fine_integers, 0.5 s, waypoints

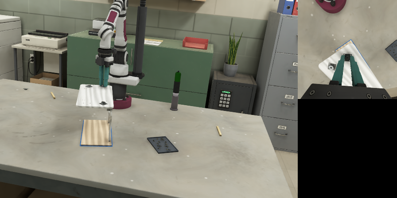R 297 4 210, 0 0 -100, 37 93 0, 17. Camera 1778 473 669, -94 -15 -32, -19 98 9
29717,434,20969,5853,30849,38,1734

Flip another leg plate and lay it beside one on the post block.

29705,435,20419,5991,30825,38,960
